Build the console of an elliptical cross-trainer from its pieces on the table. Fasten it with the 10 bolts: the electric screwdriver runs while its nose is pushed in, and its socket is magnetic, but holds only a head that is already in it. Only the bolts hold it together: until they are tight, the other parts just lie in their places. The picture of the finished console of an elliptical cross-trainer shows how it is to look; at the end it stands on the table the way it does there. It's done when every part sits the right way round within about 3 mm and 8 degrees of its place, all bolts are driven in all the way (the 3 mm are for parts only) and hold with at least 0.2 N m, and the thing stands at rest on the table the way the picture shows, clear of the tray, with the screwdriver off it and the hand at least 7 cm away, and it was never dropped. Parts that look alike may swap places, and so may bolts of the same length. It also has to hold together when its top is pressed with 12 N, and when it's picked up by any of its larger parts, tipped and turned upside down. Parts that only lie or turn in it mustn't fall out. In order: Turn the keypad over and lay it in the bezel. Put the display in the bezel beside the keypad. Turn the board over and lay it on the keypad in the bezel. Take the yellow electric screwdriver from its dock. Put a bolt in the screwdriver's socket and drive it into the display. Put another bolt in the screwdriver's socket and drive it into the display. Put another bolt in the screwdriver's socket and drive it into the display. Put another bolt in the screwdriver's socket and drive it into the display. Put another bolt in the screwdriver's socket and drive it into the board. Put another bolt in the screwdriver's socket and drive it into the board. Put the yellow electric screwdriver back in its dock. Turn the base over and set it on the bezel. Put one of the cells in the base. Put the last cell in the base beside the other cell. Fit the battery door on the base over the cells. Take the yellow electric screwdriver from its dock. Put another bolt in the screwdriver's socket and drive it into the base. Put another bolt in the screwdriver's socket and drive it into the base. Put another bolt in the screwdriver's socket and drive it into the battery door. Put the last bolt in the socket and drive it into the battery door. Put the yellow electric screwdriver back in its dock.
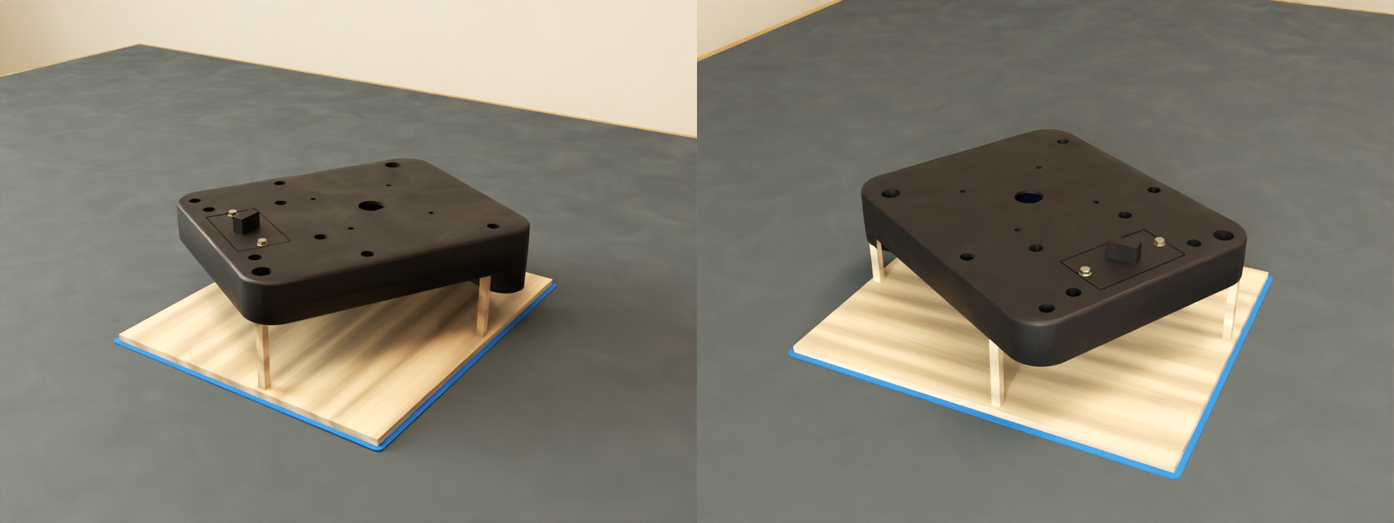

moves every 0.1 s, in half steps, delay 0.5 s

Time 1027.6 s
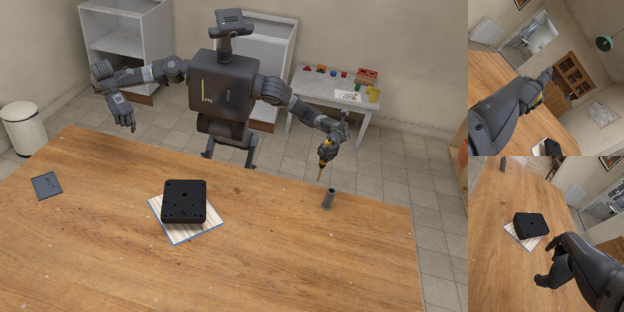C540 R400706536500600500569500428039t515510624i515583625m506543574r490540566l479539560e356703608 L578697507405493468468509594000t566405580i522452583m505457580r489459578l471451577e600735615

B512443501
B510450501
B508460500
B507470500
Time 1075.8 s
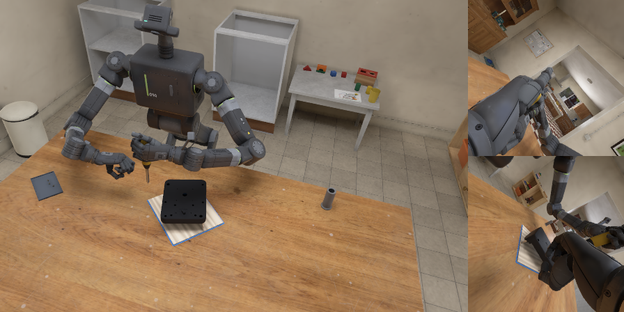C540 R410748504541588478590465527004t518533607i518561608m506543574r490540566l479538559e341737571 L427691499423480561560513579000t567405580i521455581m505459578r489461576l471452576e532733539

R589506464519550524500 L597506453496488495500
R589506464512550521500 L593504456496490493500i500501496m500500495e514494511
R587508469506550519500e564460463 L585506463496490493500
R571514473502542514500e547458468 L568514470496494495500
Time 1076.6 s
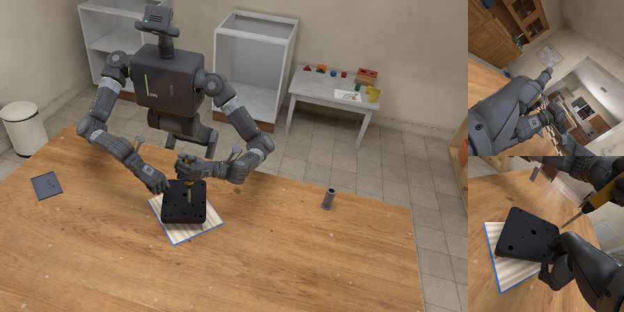C540 R443751490504600501593496463004t518533607i518561608m506543574r490540566l479538559e366724550 L465696480414486549547513587000t567405580i522456580m505460577r489462575l471453576e541733548

R499510502 Li500501496
Lm500500495
hold
hold
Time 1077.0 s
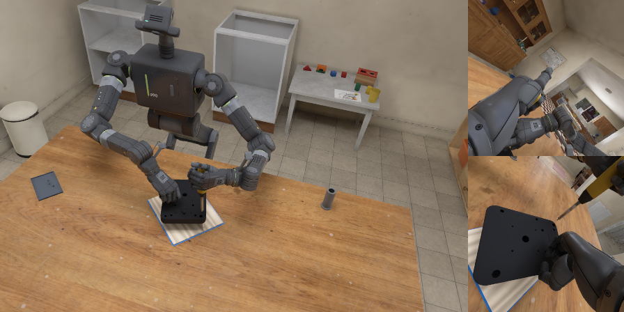C540 R450757487499600500586501450004t518533607i518561608m506543574r490540566l479538559e370719547 L472702477413488547546512588000t567405580i522456580m505460577r489462575l471454576e541733549

Ll500501498
hold
R499502502
R499506502 Li500501496
R499508502
R499508502
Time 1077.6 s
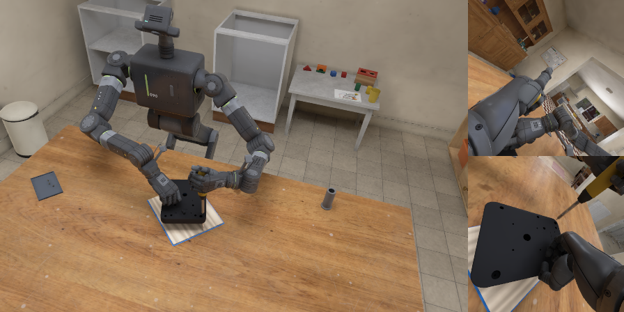C540 R450759487500600500587500450004t518533607i518561608m506543574r490540566l479538559e370719547 L472704477413488547546512588000t567405580i522456580m505460577r489463575l471454575e541734549

R499510502 Lm500500495
R499512502
R497512503500502500500 Lr500500495
Ri499501501
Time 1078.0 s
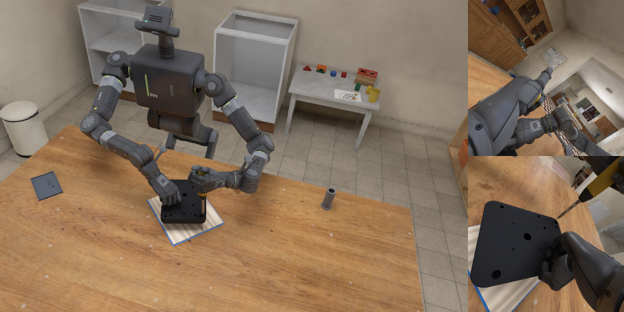C540 R450760487500600500587500450004t518533607i518561608m506543574r490540566l479538559e370720547 L472704477413488547546512588000t567405580i522457579m505460577r489463574l471454575e541734549

R497510503t500503499i500498500m500500499r500500499l500501500
Rt501506498i501495499m500500497r500500497l501501498
R497510503t501508497i501493498 Li500501496
Rt501505498i501495499m500500497r500500497l501500497
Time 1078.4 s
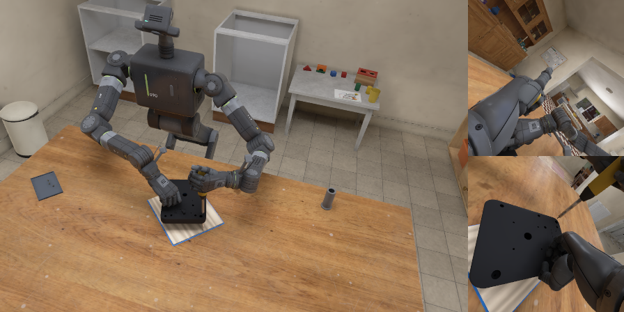C540 R450761487500600500586499450004t518533606i518561607m506543574r490540566l479538559e370720547 L472703477413488547546512588000t567405580i522457579m505460577r489463574l471454575e541734549

Rt500501500i500499501m500500497r500500497
Rt499497501i499502502m500500497r500500497l500500498
Rt499493503i498507504m500501504r500500502l500500502
Rt499492504i498508505m500502504l500499503
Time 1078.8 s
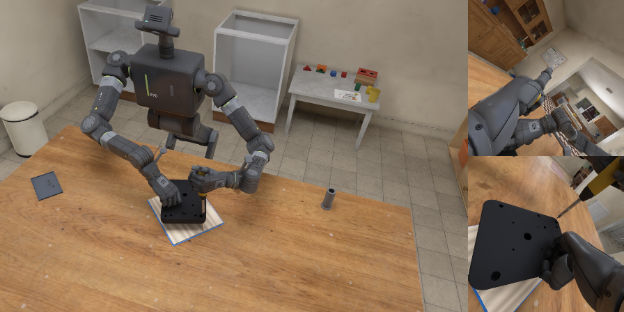C540 R451761486501600500586499449000t518539604i519556605m506543572r490540564l479539558e370720547 L472704477413488547546512588000t567405580i522457579m505460577r489463574l471454575e541734549

Rt499492504i498509506m500501504
Rt499493503i498508505m500500502r500500502l500500502e521532515
R497510503t500494503r500500502
R497512503i498507504
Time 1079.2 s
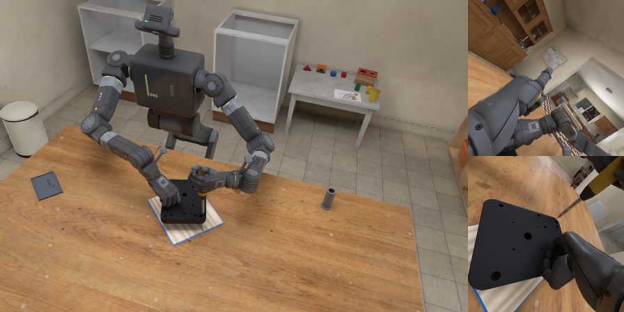C540 R451761487501600500586499449000t518539604i519555604m506543570r490540561l479539556e370721547 L472704477413488547546512588000t567405580i522457579m505460577r489463574l471454575e541734549

hold
R497510503
hold
Rt500498501
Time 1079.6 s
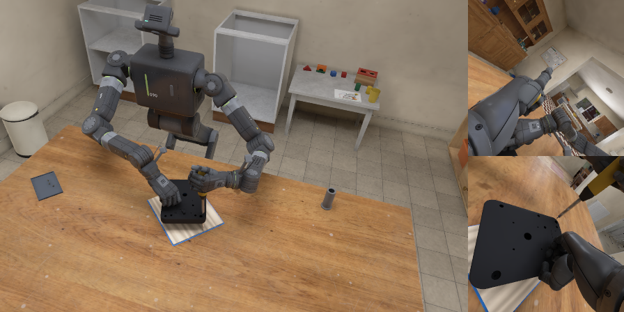C540 R451761487501600500586499449004t517533606i518560607m506544574r490540565l479539559e372724549 L472704477413488547546512588000t567405580i522457579m505460577r489463574l471454575e541734549

hold
Ri499505504
hold
Rt501499501
hold
Rt500500501
hold
hold
R495512504
Rt500501500i498505504
hold
Ri498504504
Rt500501499
hold
hold
Rt500500501
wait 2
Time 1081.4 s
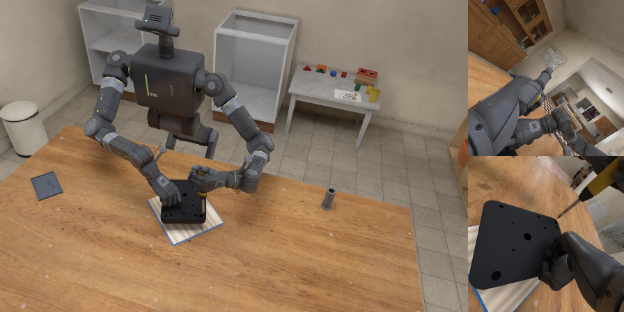C540 R451761487501600499586499449004t518534607i518561608m506544574r490540566l479539559e372724549 L472704477413488547546512588000t567405580i522457579m505460577r489463574l471454575e541734549

hold
hold
hold
hold
Rt500499500
hold
Ri499504504
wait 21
L499498502
L495502506496500501500
Ri498504503 L494508508493500504500
L494508508492500502500
hold
hold
Rt500501500
hold
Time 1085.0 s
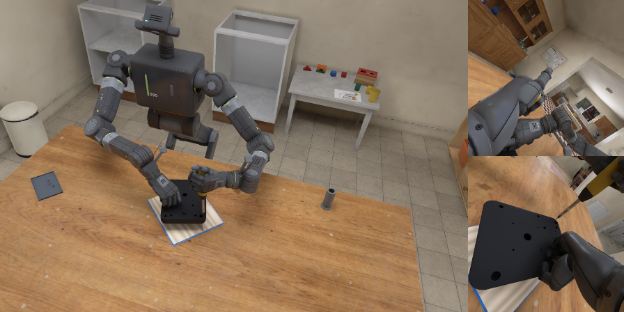C540 R451761487501600499586499449005t517533606i518561608m506544574r490540566l479539559e372724549 L471704477413488547546514588000t567405580i522457579m505460577r489463574l471454575e540735550

hold
hold
hold
hold
hold
hold
Rt500499500
Ri498503504
hold
hold
R495512504
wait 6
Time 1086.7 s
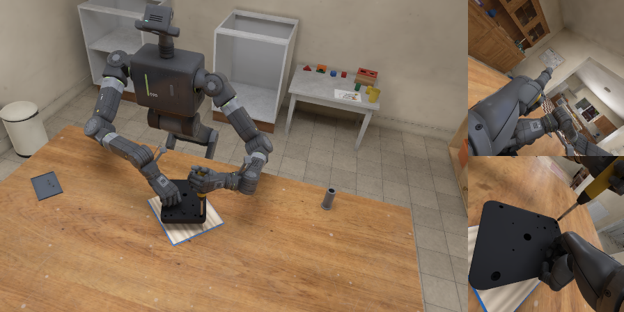C540 R451761487501600499586499449004t517533606i518560608m506544574r490540566l479539559e372724549 L471705478413488548546516588000t567405580i522457579m505460576r489463574l471454575e539736550

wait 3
Ri498504503
L498498501
L496500501
L496504501
L498504501
L498506501
L498504501
L496504501
L498504501
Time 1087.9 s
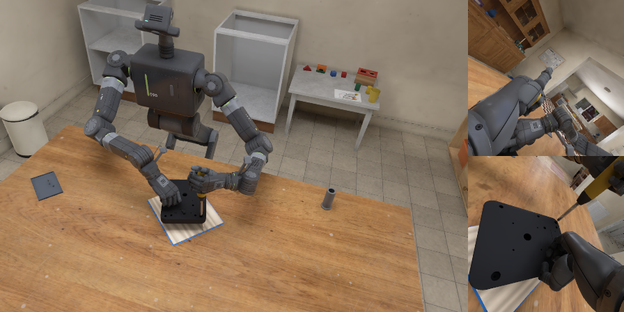C540 R451761487501600499586499449005t517533606i518561608m506544574r490540566l479539559e372724549 L471706478413488548546516588000t567405580i522457579m505460576r489463574l471454575e539736550

L499506502
Ri499504503 L501506502
L499504502
L498504501m500500495
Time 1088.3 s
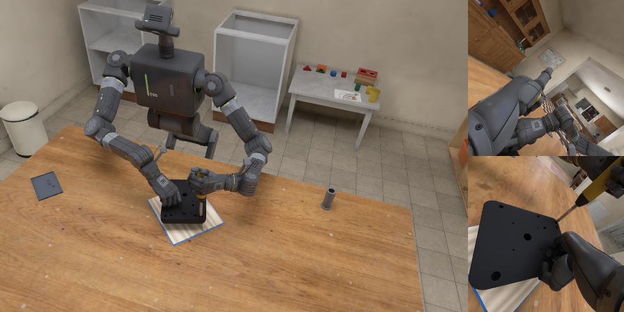C540 R451761487501600499586499449005t517533606i518561608m506544574r490540566l479539559e372724549 L471707477413488548546516588000t567405580i522457579m505460576r489463574l471454575e539737550

L499506502
L499506502
L498496501
hold
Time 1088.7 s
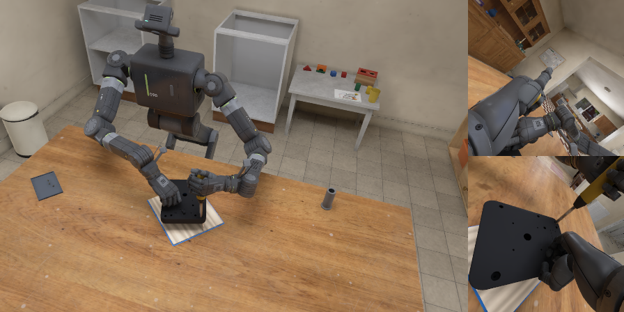C540 R451761487501600499586499449005t517533606i518561608m506544574r490540566l479539559e372724549 L471709477413488547545516588000t567405580i522457579m505460576r489463574l471454575e538737550

hold
Lm500500494
Li500501496
hold
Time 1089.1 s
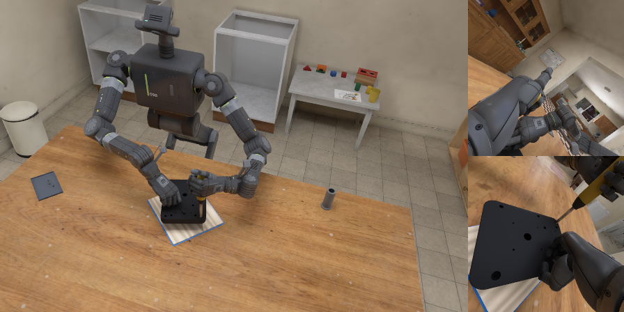C540 R451761487501600499586499449005t517533606i518561608m506544574r490540566l479539559e372724549 L471710478413489548546517587000t567406580i522457579m505461576r489463574l471454575e538737550

Rt500501500
hold
L497498503498500501500
L495498506
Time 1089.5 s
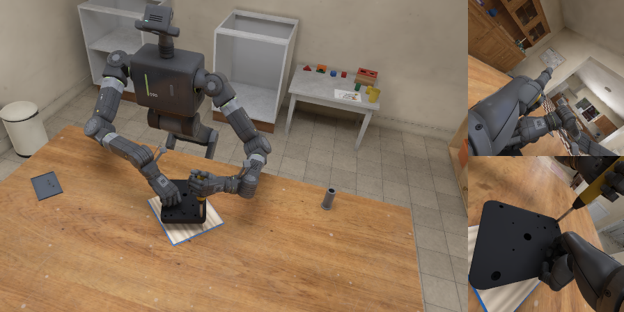C540 R451761487501600499586499449005t517533606i518561608m506544574r490540566l479539559e372724549 L471709477413488547545516588000t567406580i521457579m505461576r489463574l471454575e538737550

Ri499503504 Ll500501498
Rt500499500 L499498502
L502498499
hold
Li500501496
L499498502
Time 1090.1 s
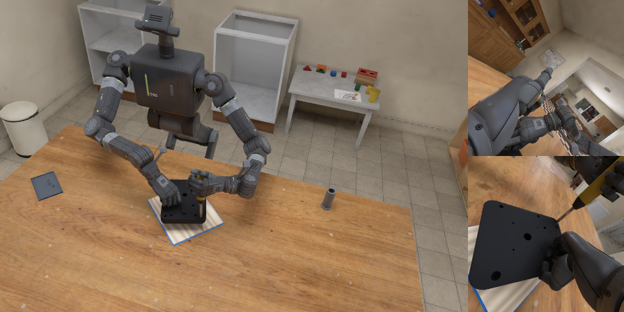C540 R451761487501600499586499449004t518534606i518561608m506544574r490540566l479539559e372724549 L471709478413488547545517588000t567406580i521457579m505461576r489463574l471455575e538738551

L497498505
L495498506
hold
L498496501
L500496500
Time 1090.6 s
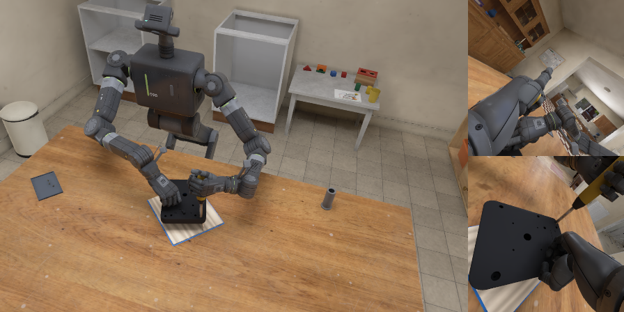C540 R451761487501600499586499449004t517533606i518561608m506544574r490540566l479539559e372724549 L471709478413488548545517588000t567406580i521457579m505461576r489463574l471455575e538738550

L502496499
Ri498504503
L498498501
L495498504
L493498504
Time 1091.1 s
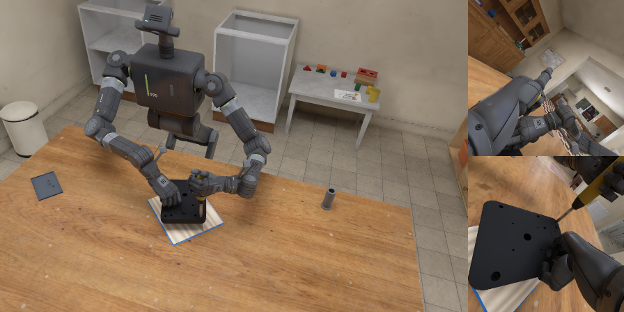C540 R451761486501600499586499449004t517533606i518560608m506544574r490540566l479539559e372724549 L471710478413488548545517587000t567406580i521457579m505461576r489464574l471455575e538738551

L495498504
L499498502
L501498502
hold
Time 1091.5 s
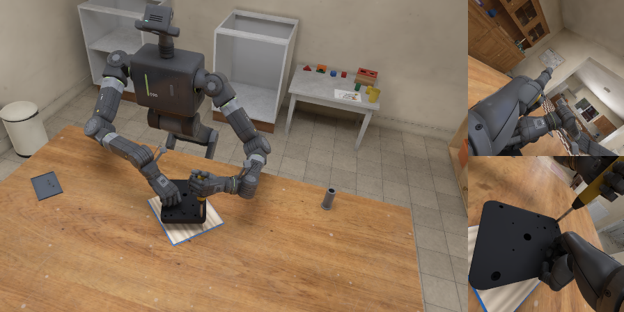C540 R451761487501600499586499449004t517533606i518561608m506544574r490540566l479539559e372724549 L471710478413488548545517588000t567406580i521457579m505461576r489464574l471455575e538738551

Li500501496
hold
hold
Le428554496
L498498501
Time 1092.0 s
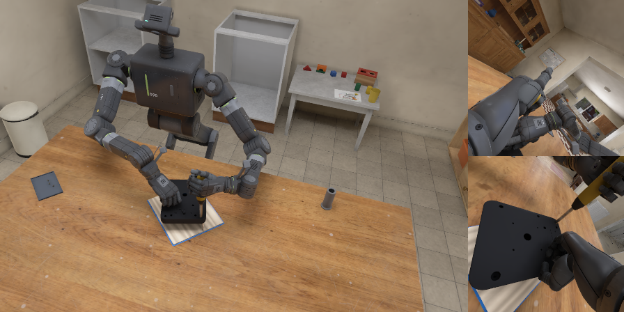C540 R451761487501600499586499449005t517533606i518561608m506544574r490540566l479539559e372724549 L471710478413488548545517587000t567406580i521457579m505461576r489464574l471455575e538738551

L498502499
L498502501i500501495
L499504502r500500495
L499506502
Ri499504504 L499504502
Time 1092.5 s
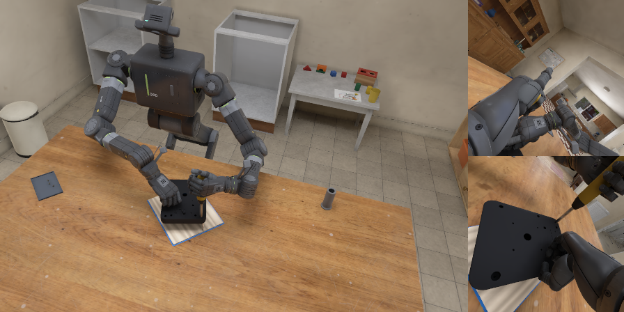C540 R451761487501600499586499449005t517533606i518561608m506544574r490540566l479539559e372724549 L471710478413488547545517588000t567406580i521458579m505461576r489464574l471455575e529745550

L498504501
L498496501
L498496501
hold
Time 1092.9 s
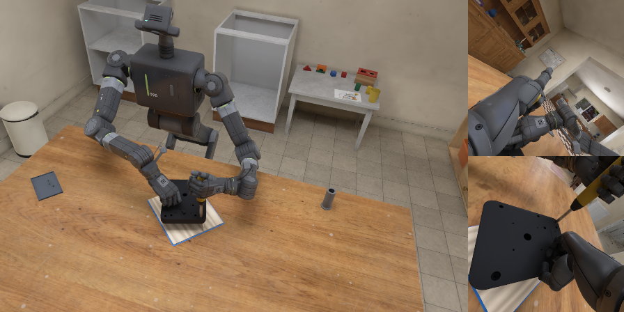C540 R451761487501600499586499449005t517533606i518561608m506544574r490540566l479539559e372724549 L471711478413488548545517588000t567406580i521458578m505461576r489464573l471455575e528745550

hold
hold
hold
hold
hold
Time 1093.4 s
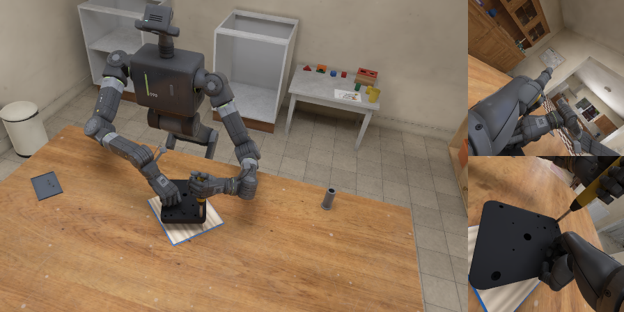C540 R451761487501600499586499449004t517533606i518561608m506544574r490540566l479539559e372724549 L471711477413488548545517587000t567406580i521458578m505461576r489464573l471455575e528745550

L496496501
L494498502
L494498500
L496498499
L499498498
L501498498
L502498501
Ri498504503 L499498504
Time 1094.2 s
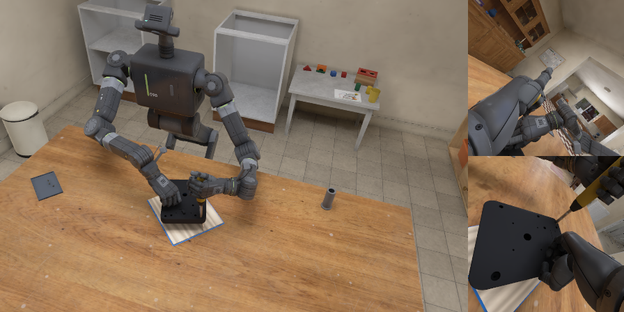C540 R451761487501600499586499449004t517533606i518561608m506544574r490540566l479539559e372724549 L470711477413488548545517587000t567405580i521458578m505461576r489464573l471455575e528745550

L498498507
L495498506
hold
L499496502
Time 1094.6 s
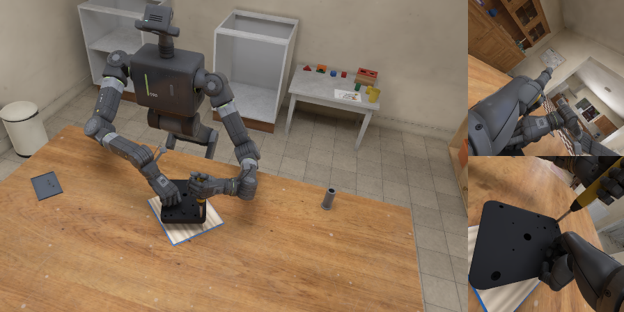C540 R451761487501600499586499449005t517533606i518561608m506544574r490540566l479539559e372724549 L471711477413488547545516588000t567405580i521458578m505461576r489464573l471455575e528745550

L501496502
hold
hold
hold
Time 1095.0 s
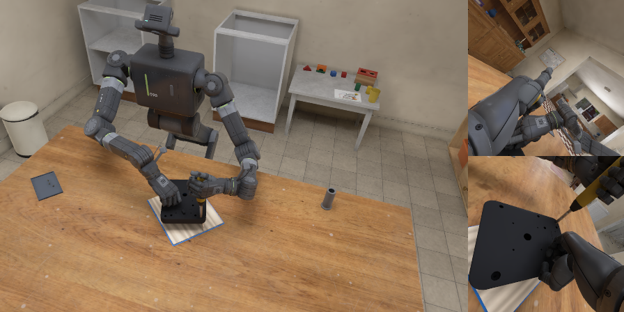C540 R451761487501600499586499449005t517533606i518561608m506544574r490540566l479539559e372724549 L470712478413488548545517587000t567405580i521458578m505461576r489464573l471455575e528745550

hold
Le470516498
hold
hold
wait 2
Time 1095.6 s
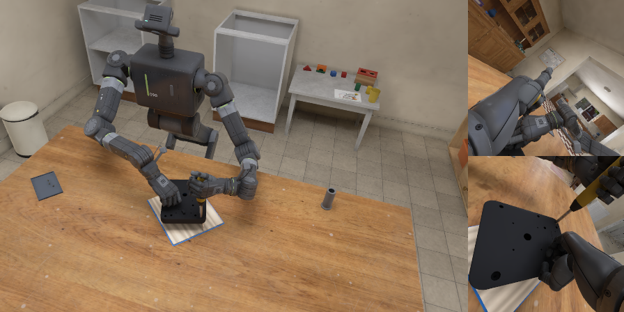C540 R451761487501600499586499449005t517533606i518561608m506544574r490540566l479539559e372724549 L471711477413488548545517587000t567405580i521458578m505461576r489464573l471455575e528745550

L499498502502500499500
hold
hold
hold
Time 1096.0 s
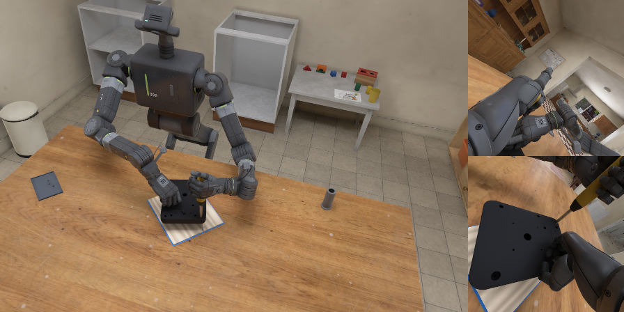C540 R451761487501600499586499449005t517533606i518561608m506544574r490540566l479539559e372724549 L471711477413488548545517587000t567405580i521458578m505461576r489464573l471455575e524747550

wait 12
Ri498504504
L501496496504500501500
L505496490507500502500
Ri499504504 L505496490507500502500
hold
hold
hold
hold
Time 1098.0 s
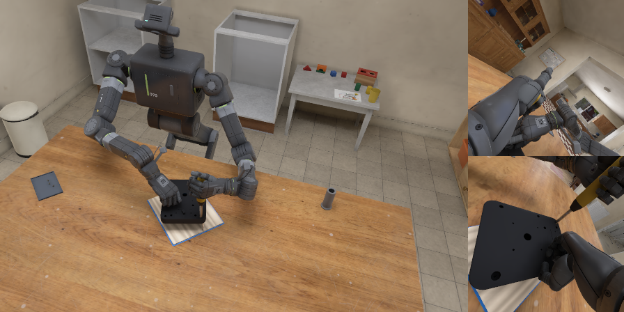C540 R451761487501600499586499449005t517533606i518561608m506544574r490540566l479539559e372724549 L471711477413487548546516588000t567405580i521458578m505461576r489464573l471455575e524747549

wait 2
L498502501
L498504501
L498506501
hold
L498506501
L498506501
hold
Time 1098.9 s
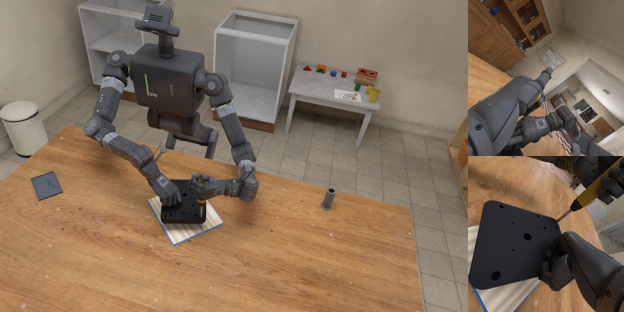C540 R451761487501600499586499449005t517533606i518561608m506544574r490540566l479539559e372724549 L472711476413485547545515588000t567406580i521458578m505461576r489464573l471455575e524747549

L500506500
Ri499503503
L498506501r500499495
L496506501i500501496m500500495
Lr500500496
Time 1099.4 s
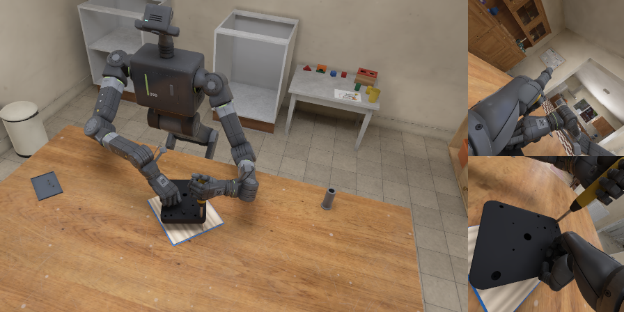C540 R451761487501600499586499449005t517533606i518561608m506544574r490540566l479539559e372724549 L472712476413486547545515588000t567406580i521458578m505461576r489464573l471455575e524747549

hold
L500506500i501501496m500500496l500501498
Ri499502502 L498506501m500500495r499500495
Ri500500501 L496506501t494496500
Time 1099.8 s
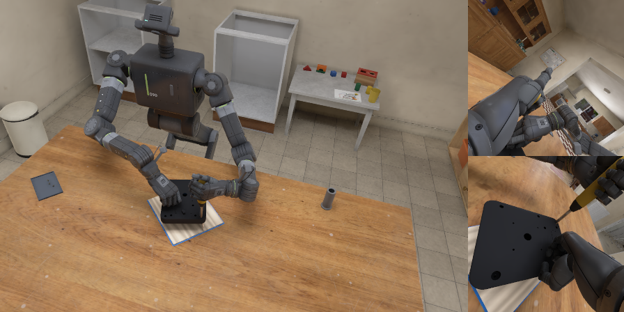C540 R451761487501600499586499449005t517533606i518561608m506544574r490540566l479539559e372724549 L472712476413486547546515588000t566405580i521459576m505462573r489464571l471455574e524747549

L496506501t496498500m500500495
Ri500500501 Li500501492r500499494
Ri500500501
L498506501m500499495r500499495
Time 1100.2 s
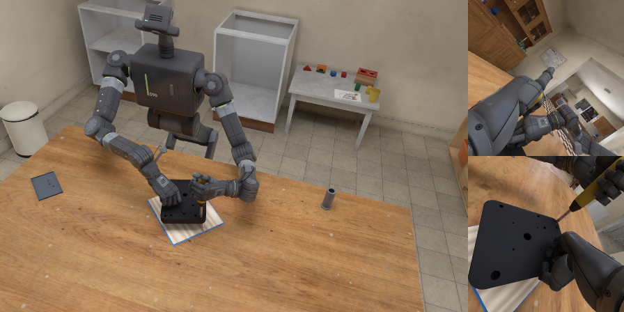C540 R451761486501600499586499449005t517533606i518562609m506544574r490540566l479539559e372724549 L472713476413486547546514588000t570407580i522459577m505463574r489465572l471455575e524747549

Rt500500501 Lm500499495r500499495
hold
R497512505
Rt500500501 L498504501m500499495r500499496
